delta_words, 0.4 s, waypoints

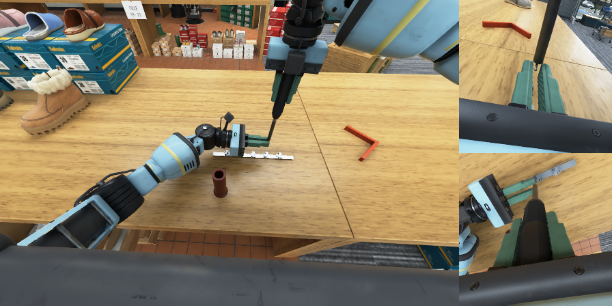R 135 235 361, -1 100 -2, 98 0 -22, 27. L 125 412 361, 100 3 -7, -7 -1 -100, 8. Base. Camera 1259, 0 80 60, 100 0 0

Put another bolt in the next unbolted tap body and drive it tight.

R up 1 close 27 L left 24 down 9 near 1 tipaway 1 tipleft 10 open 13 B500500500
